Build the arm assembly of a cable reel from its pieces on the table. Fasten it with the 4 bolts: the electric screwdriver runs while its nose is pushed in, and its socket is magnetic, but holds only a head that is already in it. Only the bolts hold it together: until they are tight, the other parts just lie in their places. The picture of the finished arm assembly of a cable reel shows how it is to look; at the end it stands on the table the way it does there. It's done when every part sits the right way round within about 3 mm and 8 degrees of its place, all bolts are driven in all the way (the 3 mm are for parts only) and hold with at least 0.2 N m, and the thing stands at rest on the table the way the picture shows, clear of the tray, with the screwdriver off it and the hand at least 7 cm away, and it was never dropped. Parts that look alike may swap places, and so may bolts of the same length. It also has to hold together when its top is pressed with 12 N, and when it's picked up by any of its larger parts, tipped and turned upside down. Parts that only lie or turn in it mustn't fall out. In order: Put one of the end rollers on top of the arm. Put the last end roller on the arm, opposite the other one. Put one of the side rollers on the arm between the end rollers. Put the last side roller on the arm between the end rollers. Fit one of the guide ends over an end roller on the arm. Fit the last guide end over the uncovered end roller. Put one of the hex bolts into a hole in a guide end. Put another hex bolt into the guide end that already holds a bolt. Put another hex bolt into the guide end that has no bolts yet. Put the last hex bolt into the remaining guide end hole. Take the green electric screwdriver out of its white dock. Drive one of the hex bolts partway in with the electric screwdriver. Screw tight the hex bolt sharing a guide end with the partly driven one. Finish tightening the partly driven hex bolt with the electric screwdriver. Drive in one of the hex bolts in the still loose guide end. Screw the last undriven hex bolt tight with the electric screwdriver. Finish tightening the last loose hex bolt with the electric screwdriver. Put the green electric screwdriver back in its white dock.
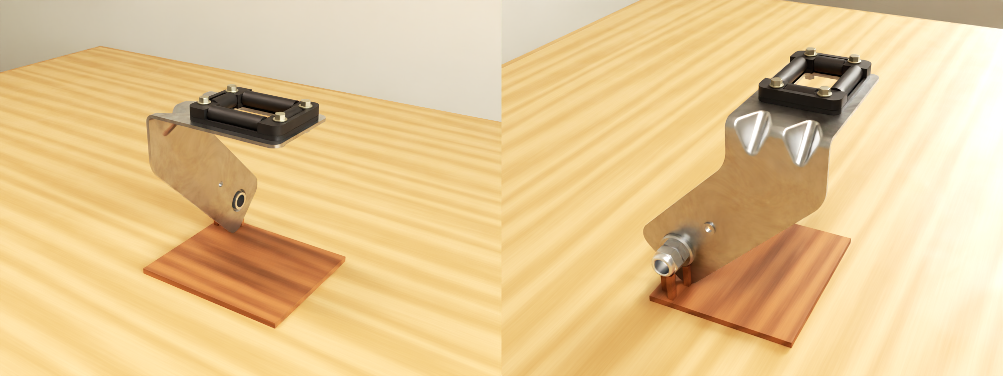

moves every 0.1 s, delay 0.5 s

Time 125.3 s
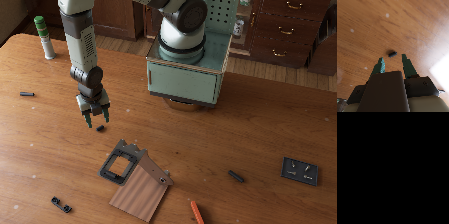C550 R440740438500600500408500460050e451600446

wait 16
R500501500500499500500
R499504500500495500500
R499509501500490500500
R499512502500487500500
R499512502500485500500
R499512502500488500500
R500511502500493500500
R500510501
R500509500
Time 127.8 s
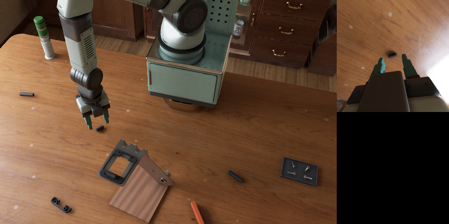C550 R440742438500600500413500451050e449602446

R500508500
R501506500
hold
hold
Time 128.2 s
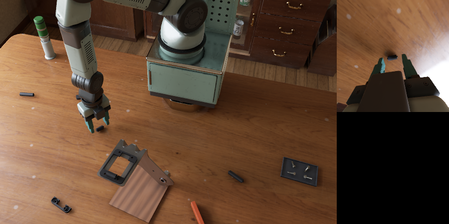C550 R440747439500600500421500439050e447607444

R500500500500500500492
hold
R500500500500500500492
R500500500500500500492
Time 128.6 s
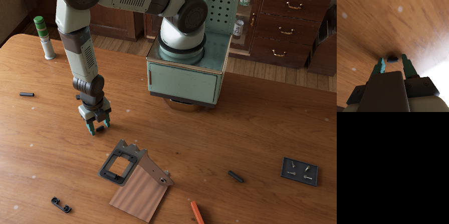C550 R440750439500600500421500439050e446610441

R500500500500500500492
R500500500500500500492
hold
hold
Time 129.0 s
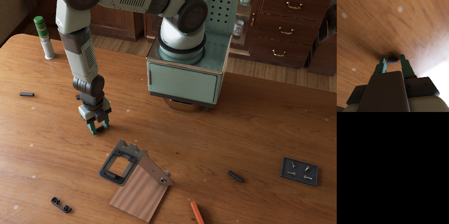C550 R440750439500600500421500439038e446610441

R500500500500500500492
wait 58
R500498500
R500495500
R500490499
R500485498
R502479493500503500500
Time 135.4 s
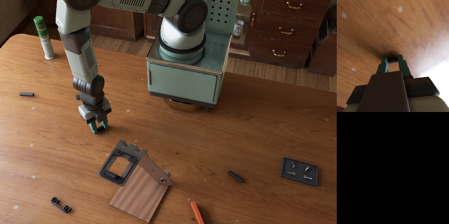C550 R440750439500600500421500439031e446610441

R506471482500509500500
R510466472500514500500
R512465466500517500500
R513464462500519500500
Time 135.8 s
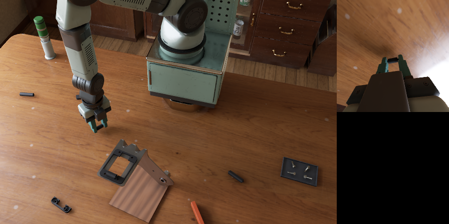C550 R440747438500600500421500439031e447608443

R513466463500518500500
R513465462500518500500
R513463463500519499500
R512462463500520499500
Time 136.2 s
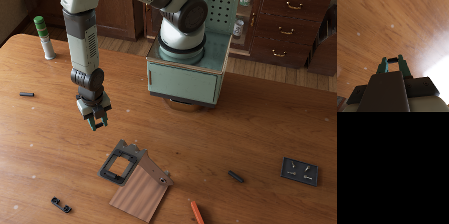C550 R443734430500600500412499452031e454598445

R512464464500521500500
R513468464500521500500
R515470463500520500500
R519473461500520500500
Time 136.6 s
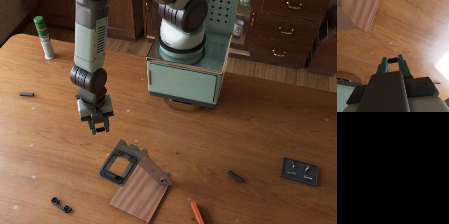C550 R449717411499600500402499481031e471586443

R525479459500517500500
R527488462500515500500
R525498468500515500500
R519506477499513500500
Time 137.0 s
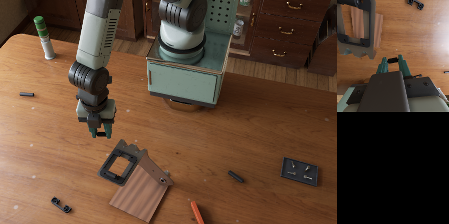C550 R455702396500600500401500512031e483582441

R512510487499509501500
R506509495500505500500
R502504499500502500500
hold
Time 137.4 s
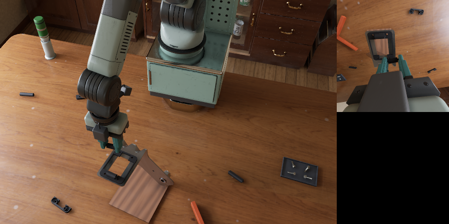C550 R465696380500600501407499536031e491583434

R500500500
hold
hold
hold
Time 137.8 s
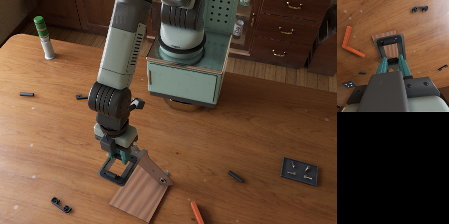C550 R469700376499600500411499545031e493585431

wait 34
R500500501
R501501503
R502502504
R503503505
R503503505500500499500
R502502504
R502502504
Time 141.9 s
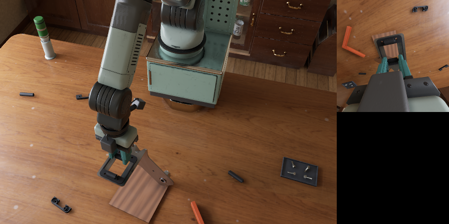C550 R469700376499600500411499545031e493585431

R502503505
R502503505
R502503505
R502503503
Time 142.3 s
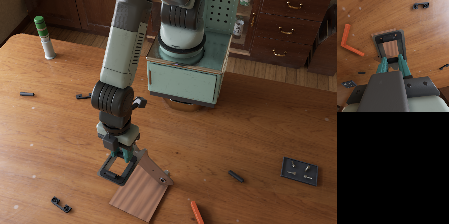C550 R470701378500600500411500545031e493585431

R501502501
R500502500
R500502500
R500502500
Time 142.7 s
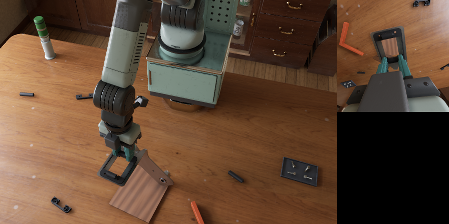C550 R471702380500600500411500545031e493584432

hold
R500501500
R500502500
hold
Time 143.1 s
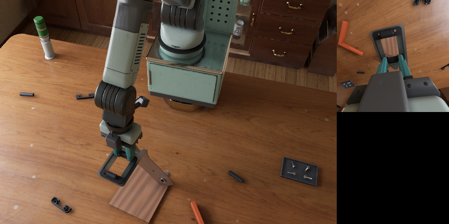C550 R471703381500600500411500545031e493584432

R500502501
hold
R500502500
hold
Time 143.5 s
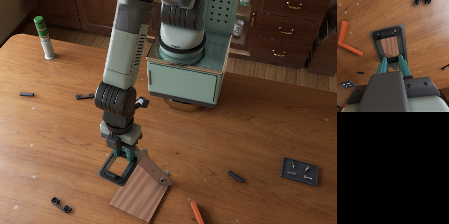C550 R471704381500600500411500545031e493585431

hold
hold
R501500500
hold
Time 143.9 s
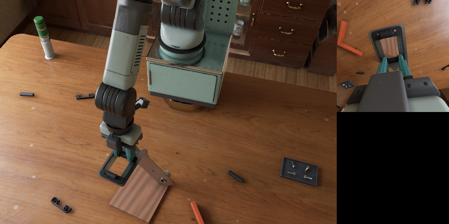C550 R471705381500600500411500545031e493585431

hold
hold
hold
hold
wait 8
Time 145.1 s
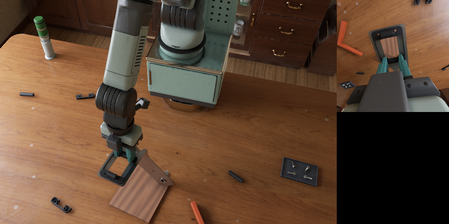C550 R472705381500600500411500545031e493585431

hold
hold
hold
hold
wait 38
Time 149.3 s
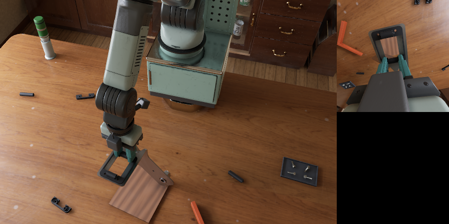C550 R472705381500600500411500545031e493585431

hold
hold
hold
hold
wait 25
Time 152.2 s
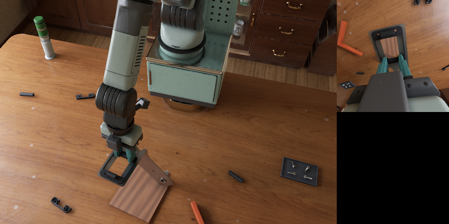C550 R472705381500600500411500545031e493585431

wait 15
R500500500501500500515
R500500500501500500507
hold
hold
hold
hold
R500499500
R499496500
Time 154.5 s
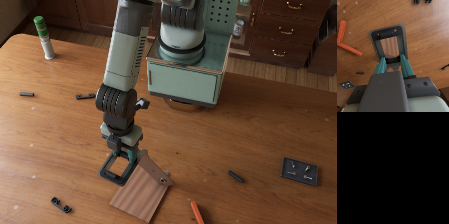C550 R472705381500600501411499545046e493585431

R499491500
R501485500
R510483500499501500536
R526484502500502500500
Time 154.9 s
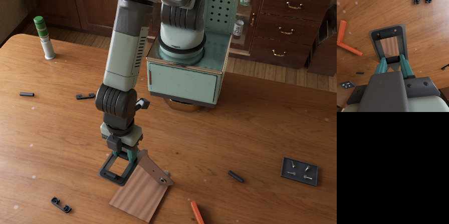C550 R472705381500600501411499545038e493585431

R540490505500503500500
R548498507500503500500
R550506506500503499500
R548514505500504499500
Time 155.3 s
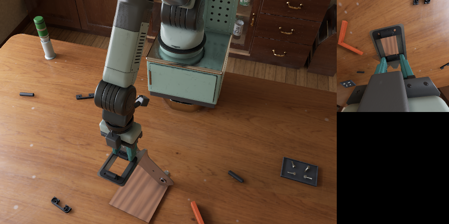C550 R472701381500600501411499545038e494584433

R547521505500504500500
R544524505500504500500
R543526505500504500500
R542528505500504500500
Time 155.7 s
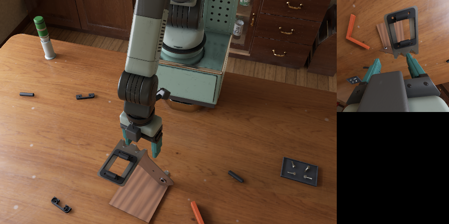C550 R490697383500600500413499549074e504579437

R542529505500504500500
R542528504500504499500
R542527503500504499500
R542527503499504500500
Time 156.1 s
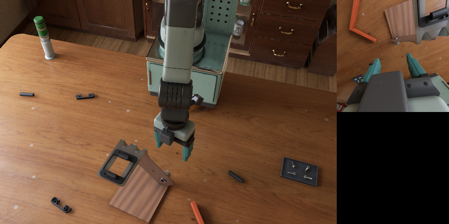C550 R509706385500600500416500554074e514582432

R542528503499504500500
R541527504500504500500
R537526504500503500500
R532524504500503499500
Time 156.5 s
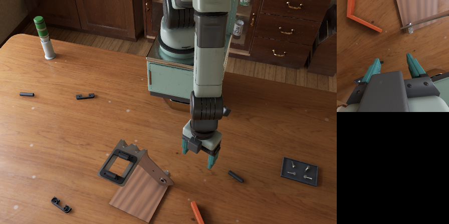C550 R528719387500600501419500559074e526589425

R522521503
R513517502499501500500
R506511501499501500500
hold
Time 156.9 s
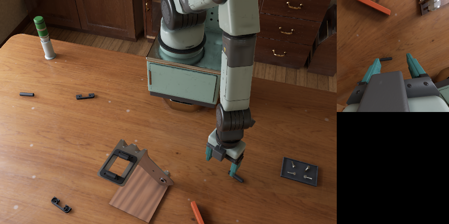C550 R544729388500600500423499563074e537596421

R500501500
hold
hold
hold
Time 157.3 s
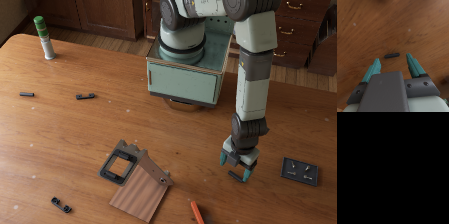C550 R554739390500600500425500566074e546604418

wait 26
R500504499
R501512499
R501517500
R501516500
R501514499
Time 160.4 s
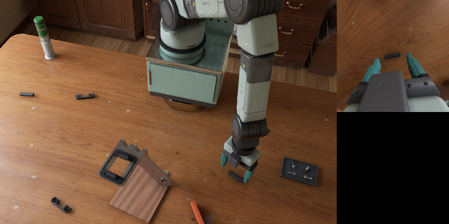C550 R554740390500600500425500566074e546605418

R501512500
R500509500
R500507500
R501505500
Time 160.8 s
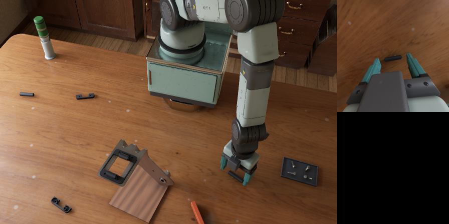C550 R554746389500600500425500566074e547610415

hold
R500500500
R500500500500500500492
R500500500
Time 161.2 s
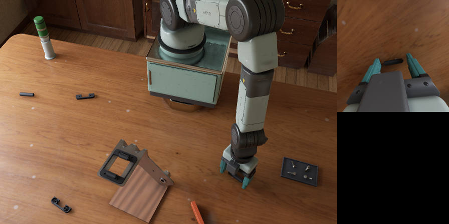C550 R555749389500600500425500566074e547613413

hold
R500500500500500500492
hold
R500500500500500500492
hold
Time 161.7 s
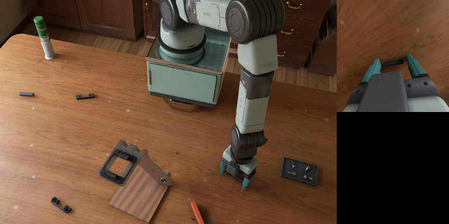C550 R555750389500600500425500566066e548614413

hold
hold
R500500500500500500492
hold
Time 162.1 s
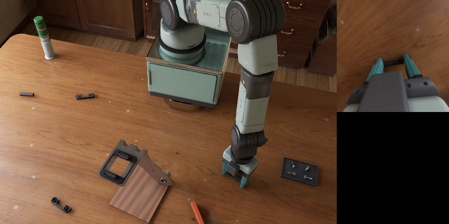C550 R555750389500600500425500566057e548614413

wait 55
R500499500
R500496500
R500491500
R500487501
R496483500500498500500
R486479497501492500500
R475475494501485500500
R465473491500479500500
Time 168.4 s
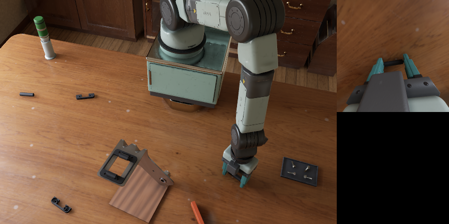C550 R555749389500600500425500566057e548613413

R461474490500475500500
R459473489500474500500
R459473490500474500500
R459474490500475500500
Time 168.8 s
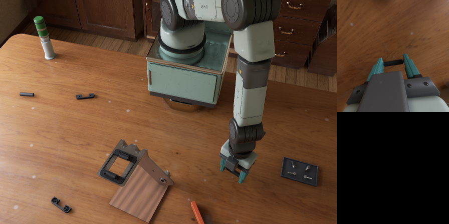C550 R551741388500600500420500560057e544607415

R458474490500475500500
R457474489500474500500
R458474489500474500500
R460473490500475500500
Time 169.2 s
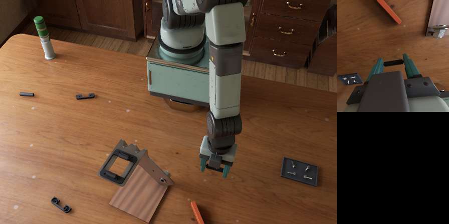C550 R532728384501600500402501522057e523595418

R459471490500474500500
R460473490501475500500
R459473490501475500500
R458473490500474500500
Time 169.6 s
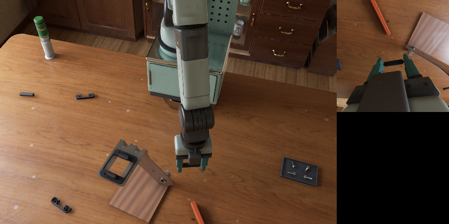C550 R514717379501600500401501484057e506589423

R459474490500474500500
R461476490500474500500
R465482490500475500500
R475498493500480500500
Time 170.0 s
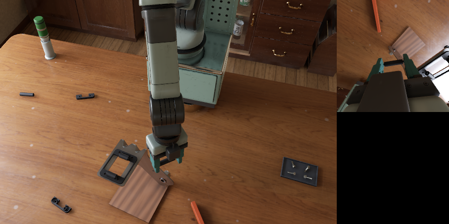C550 R496704375501600501415501448057e492586430

R484512495500484500500
R493516498500489501500
R498513499500493501500
R500506500500497500500
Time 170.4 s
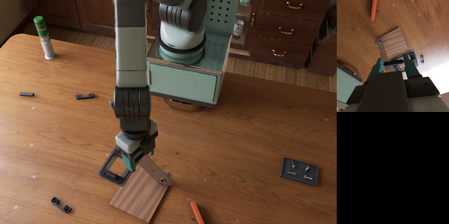C550 R481695371501600501437501422057e483586434

hold
hold
hold
hold
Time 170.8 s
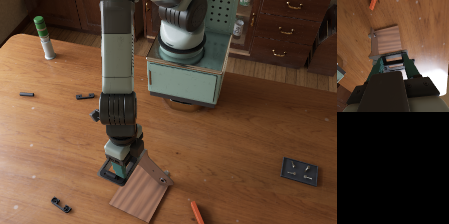C550 R475699370500600502455501411057e477589433

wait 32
R500501500499500500500
R501502500
R501503500499500500500
R500504500
R500505500
R500505500
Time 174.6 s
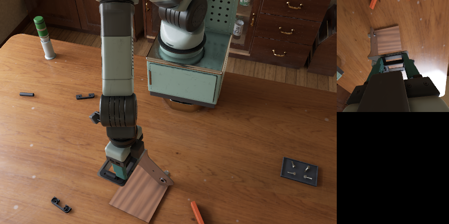C550 R475700370500600502457502410057e477590432

R500504499
R500503499
hold
R500501500
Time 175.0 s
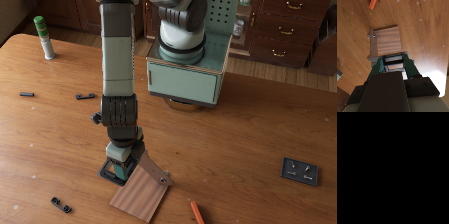C550 R475701370500600500457500410057e477590432

R500502500
hold
R500502501
R500502501
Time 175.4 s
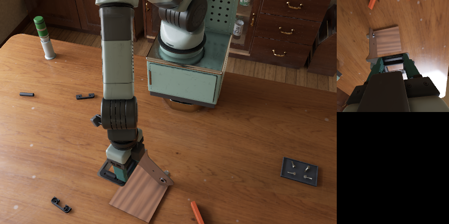C550 R475703370500600500457501410057e477591431

R500502500
hold
R500501500
R500502500
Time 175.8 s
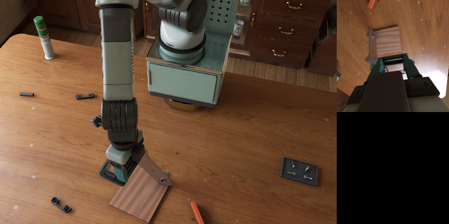C550 R475704369500600500457500410057e477592431

hold
hold
hold
R500500501
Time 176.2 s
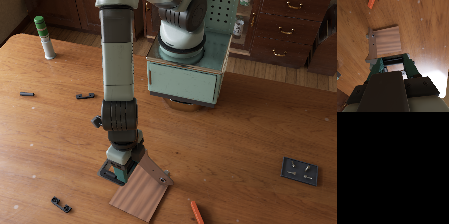C550 R475704370500600500457500410057e476592431

hold
hold
hold
hold
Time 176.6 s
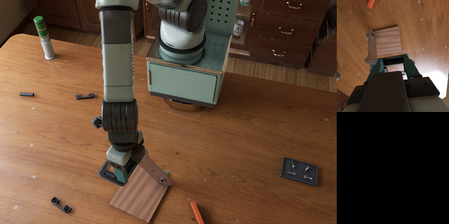C550 R475705370500600500457500410057e476592431

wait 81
R500500500500500500514
R500500500500500500507
hold
hold
hold
hold
R500499500
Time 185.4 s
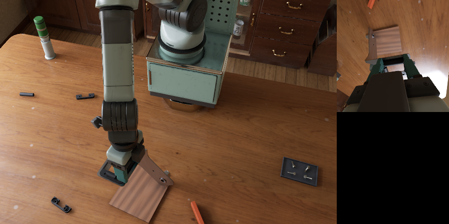C550 R475705370500600500457500410062e476592431

R500496500
R500492500
R500488500
R500486500500502500492
R498487501500509500500
